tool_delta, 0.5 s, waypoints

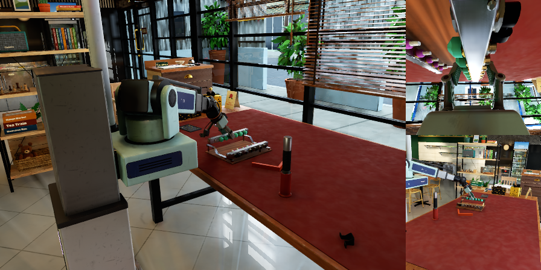R 116 517 1569, 46 82 34, -59 0 81, 54. Base. Camera 593, -1 31 95, 100 4 0

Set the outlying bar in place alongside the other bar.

R503498504500500500490
